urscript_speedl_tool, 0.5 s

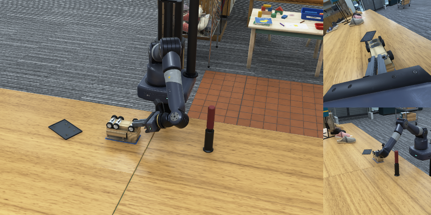R -109 1023 1517, -85 36 37, 40 -1 92, 6. Base. Camera 1120, 0 53 85, 100 -1 0

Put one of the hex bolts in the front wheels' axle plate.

speedl(in_tool([0.000, 0.001, 0.000, 0.00, -0.01, 0.00]), a=5)
rq_move(206)
set_base([0.000, 0.000, 0.000])
